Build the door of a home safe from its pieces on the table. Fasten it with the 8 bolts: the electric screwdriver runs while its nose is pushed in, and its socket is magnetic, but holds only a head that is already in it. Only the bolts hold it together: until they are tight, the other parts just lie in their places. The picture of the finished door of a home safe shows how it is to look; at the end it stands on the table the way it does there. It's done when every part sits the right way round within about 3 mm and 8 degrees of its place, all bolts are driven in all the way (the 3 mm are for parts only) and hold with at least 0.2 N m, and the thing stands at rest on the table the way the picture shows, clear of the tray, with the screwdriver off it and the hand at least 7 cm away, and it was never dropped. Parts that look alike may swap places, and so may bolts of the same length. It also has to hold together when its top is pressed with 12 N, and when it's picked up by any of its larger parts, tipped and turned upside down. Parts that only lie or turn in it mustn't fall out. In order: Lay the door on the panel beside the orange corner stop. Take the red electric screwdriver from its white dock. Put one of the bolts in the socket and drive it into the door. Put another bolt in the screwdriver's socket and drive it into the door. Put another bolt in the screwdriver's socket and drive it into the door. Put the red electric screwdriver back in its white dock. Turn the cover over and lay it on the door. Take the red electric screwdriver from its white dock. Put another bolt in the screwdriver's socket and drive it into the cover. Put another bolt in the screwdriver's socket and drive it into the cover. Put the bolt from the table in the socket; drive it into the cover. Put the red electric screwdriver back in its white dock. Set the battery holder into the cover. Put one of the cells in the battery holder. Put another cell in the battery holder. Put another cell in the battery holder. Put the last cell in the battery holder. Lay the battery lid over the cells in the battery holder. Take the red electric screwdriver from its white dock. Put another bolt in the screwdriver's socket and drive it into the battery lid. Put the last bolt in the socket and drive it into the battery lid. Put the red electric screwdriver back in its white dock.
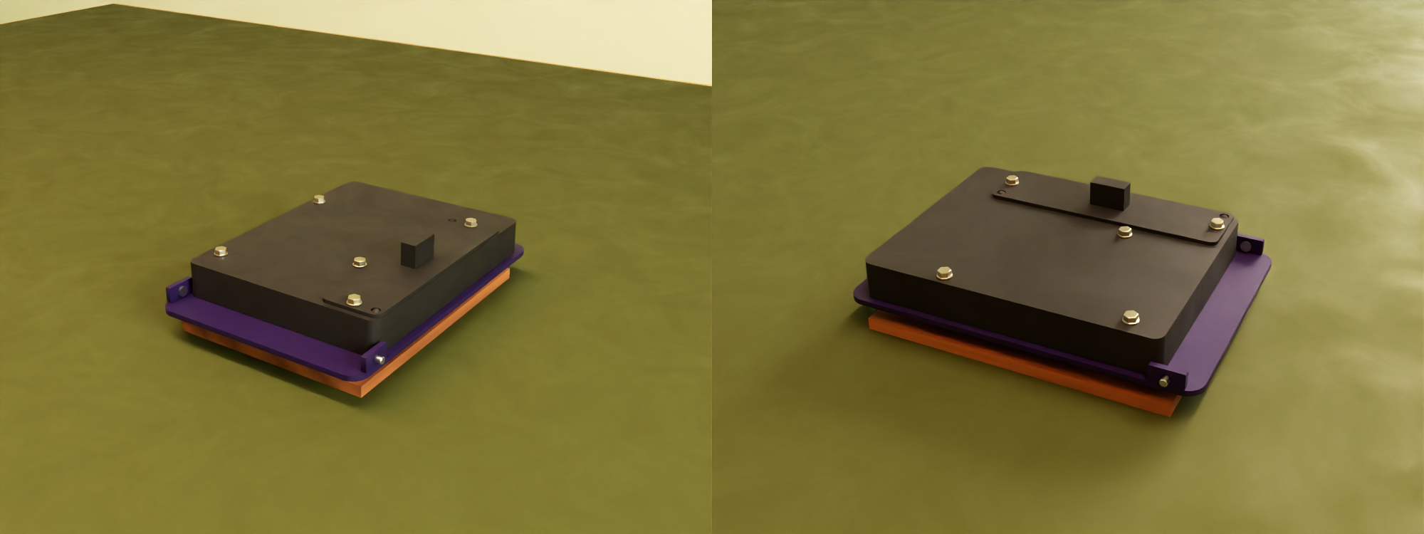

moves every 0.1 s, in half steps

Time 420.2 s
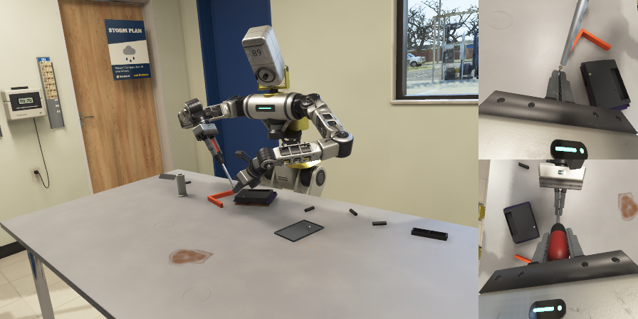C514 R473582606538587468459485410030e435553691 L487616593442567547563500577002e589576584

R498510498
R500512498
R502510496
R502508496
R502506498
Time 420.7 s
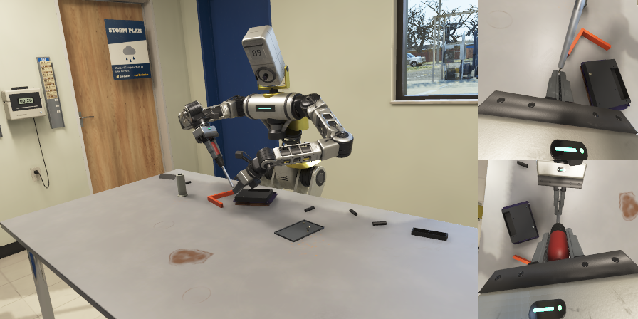C514 R473584605538587469459485410030e435554690 L488617593443567547563500577002e589576584

R504504498
R504504498500504498500
R502504498508520492500
R502504500515538485500
R502504500519546483500
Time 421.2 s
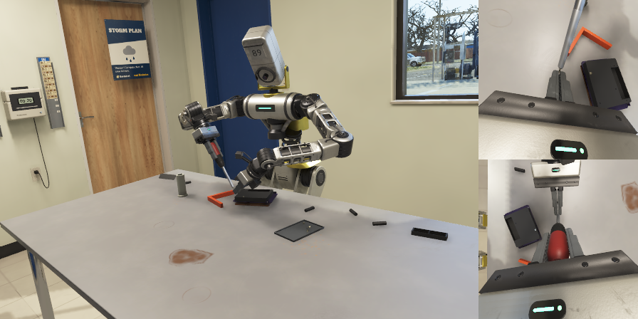C514 R473585605539587469450491414030e435554690 L488617593443567547563500577002e589576584

R504502500521548483500
R502502498521550481500
R502502498521550481500
R502504498521550481500e498494502
R502504500521550481500
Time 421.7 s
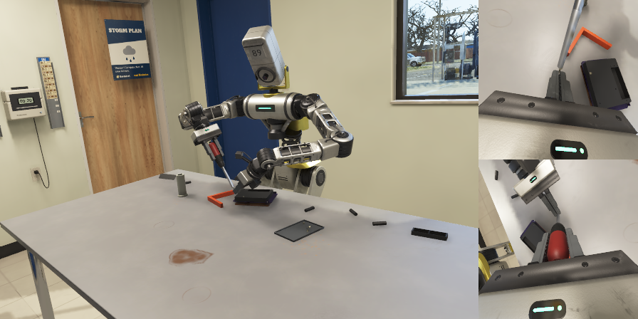C514 R473585605538587468416518448030e435553690 L488617593443567547563500577002e589576584

R502502500521552481500
R502502500521552481500
R504502500521550481500
R504502502521550481500
R504502502521550481500
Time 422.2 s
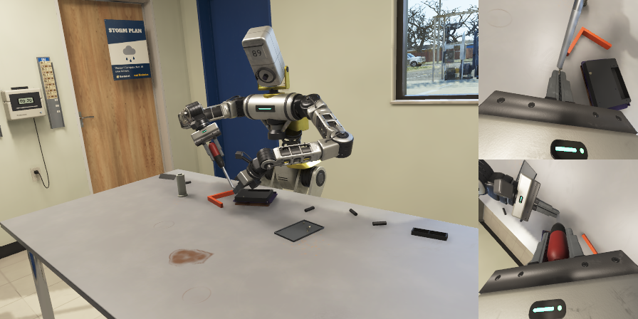C514 R473585605538587468408538496030e435553691 L488617593443567547563500577002e589576584

R504502500521546481500
R504502498515530487500
R504504498
hold
hold
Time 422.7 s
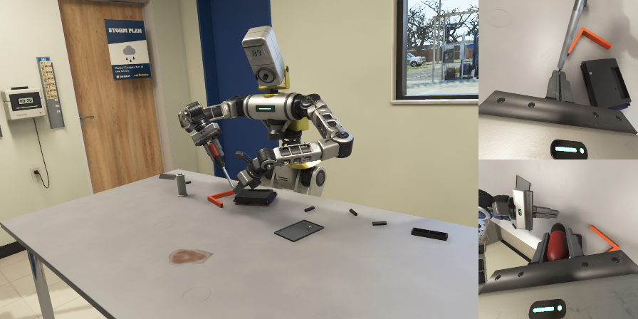C514 R474585605538587469413545520030e435553690 L488617593443567547563500577001e589576584

hold
hold
hold
hold
hold
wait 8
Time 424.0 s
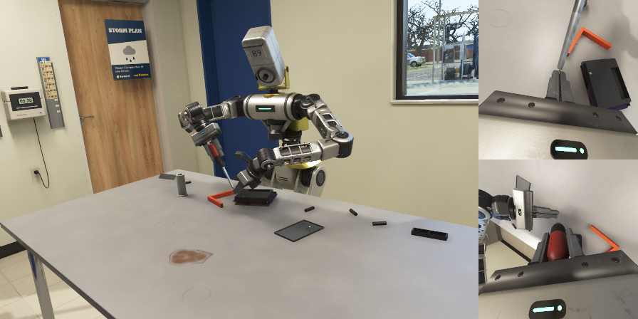C514 R474585605538587468413545520030e435553690 L488617593443567547563500577001e589576584

hold
hold
hold
hold
hold
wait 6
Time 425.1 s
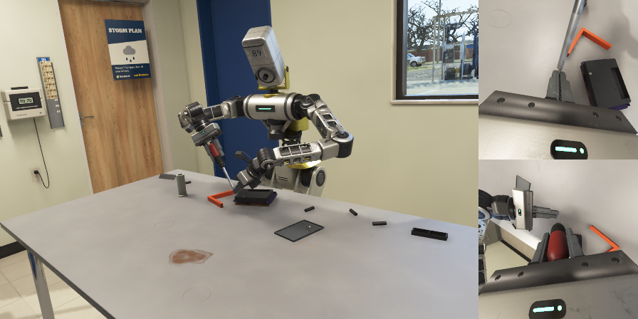C514 R474585605538587468413545520030e435553690 L488617593443567547563500577001e589576584

hold
hold
hold
hold
hold
hold
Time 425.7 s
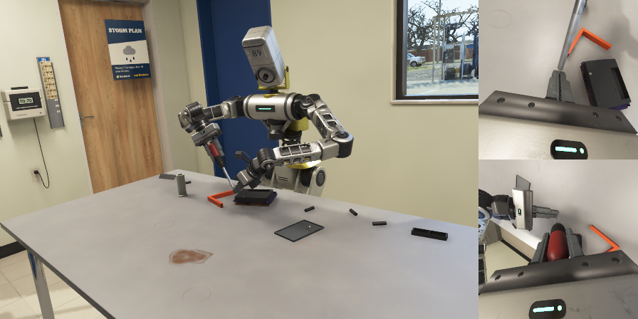C514 R474585605538587469413545520030e435553690 L488617593443567547563500577001e589576584

hold
hold
hold
L498498502500500500514
L498498502500500500508
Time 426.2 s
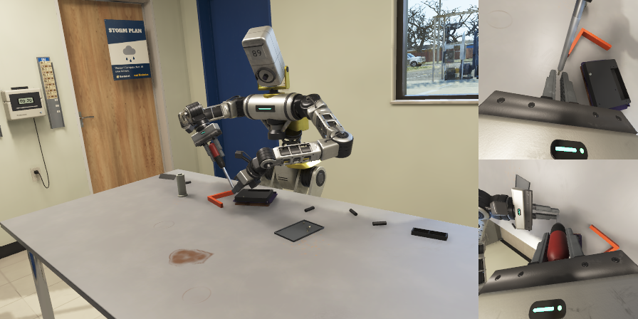C514 R474586605538587469413545520030e435553690 L487616594443567547563500577015e589576584

hold
hold
R498496500
R496492502
R498488504500502500500 L504500498
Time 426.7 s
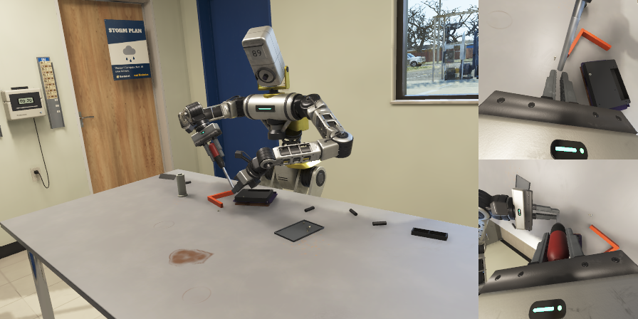C514 R474585605538587469413545520030e435553690 L487617594443567547563500577010e589576584

R504486508502502502500 L506498496
R518486509504500508500 L514496489500498498500
R539488512509500512500e511470481 L525496481500496494500
R563494515515500517500 L543498468499492488505e526478499
R583504516519500521500e536462448 L558506455497486478500
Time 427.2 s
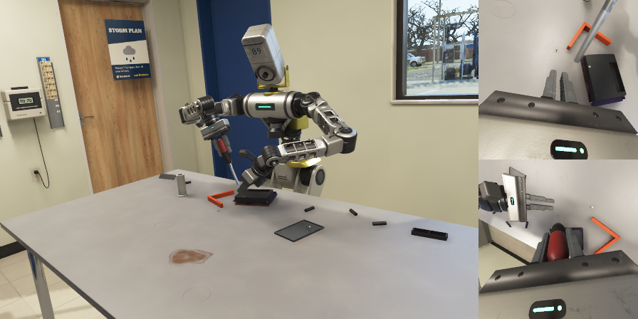C514 R484583608528593476409534524030e437547687 L494616588445571544560496580014e593572584

R595514516523500525500 L569514445496478468503e536478496
R603510515521500527500e567460429 L579516436494472462500
R601516517521500525500 L587526434494470458500
R591514514519500523500 L589522432492466458500
R575520513517500519500 L589524434490464458500
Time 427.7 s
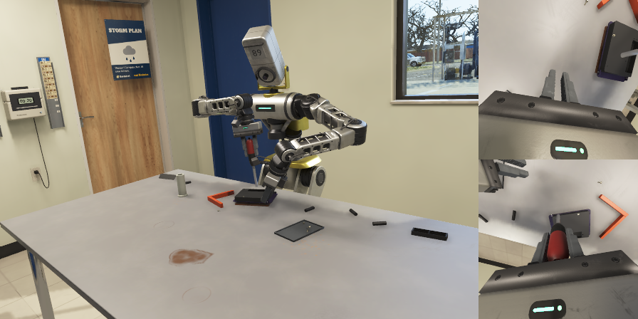C514 R509587612506600495404507528030e455539669 L517622571464589527531484594013e602566584

R556526507513500513500 L589522434488464461500
R536530506508500508500 L589522432486464463503
R516532503 L589522432484462465500
R504526502500500502500 L583522436484464467500
R500518500 L573524442485468471500
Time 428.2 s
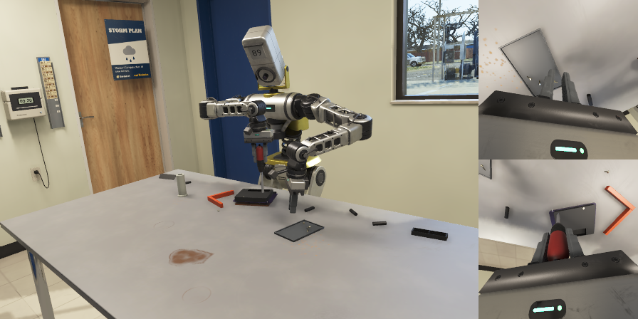C514 R515595613500600500404500529030e464541664 L540627554489599507494492600016e607562585

R500510502 L560528453487474477500
R500504500 L544532466489480482500e498498498
R500500500 L525534479494488490500
L510532490496494496500
L502528498
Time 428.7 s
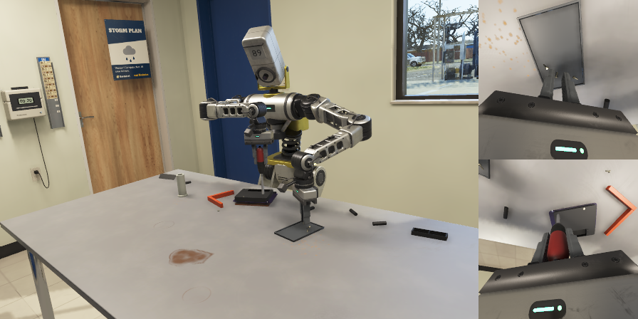C514 R516596613500600500404500529030e464542664 L548636547500600500480500598016e607562585

L500518502
L500510502
hold
hold
L500500500
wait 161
R500496500 L500500498500498500494
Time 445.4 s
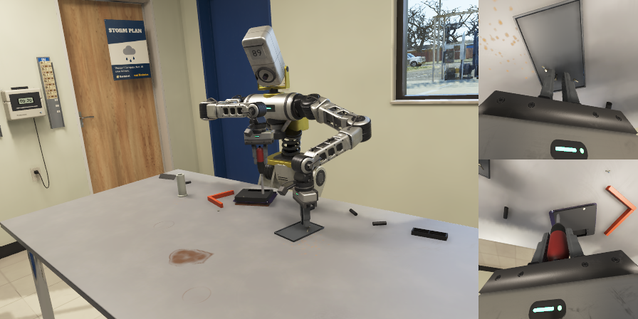C514 R515596613500600500404500529030e464542664 L548638547500600500481500598016e607563585

R500490500 L500504496500492500500
R500482500 L500506496500486500500
R500472500 L500508498
R500462500e502476502 L500508500500496500500
R500458500 L500508500
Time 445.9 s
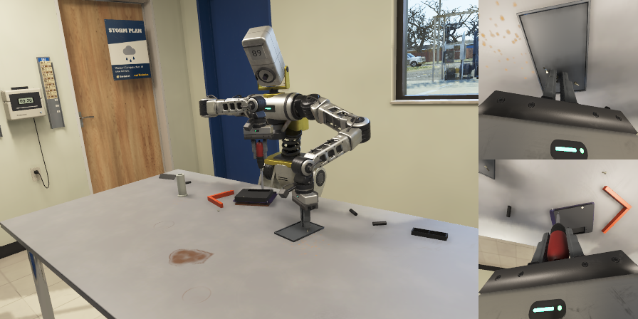C514 R515589613500600500404500529030e464539664 L548640547500600500474500596009e606564585

R498462500 L500508500
R498470500 L500506500
R500478500 L500504500
R500488500 L500502500
hold
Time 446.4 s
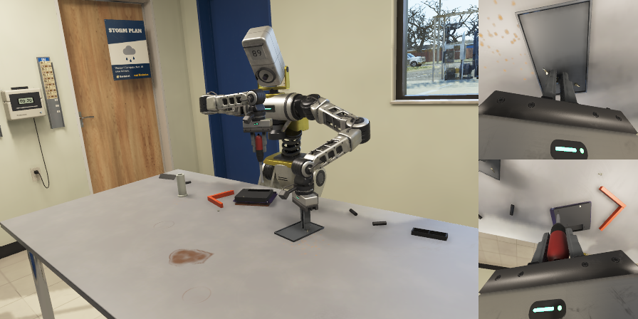C514 R515584613500600500404500529030e464536664 L548640547500600500474500596009e606565585

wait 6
R500498500
hold
hold
L500502500500500500491
hold
hold
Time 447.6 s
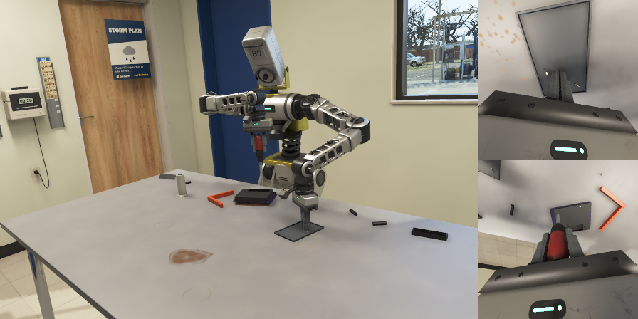C514 R515584613500600500404500529030e464536664 L548640547500600500474500596002e606565585

hold
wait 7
L500498500
L500494500
L500486500
L500482500
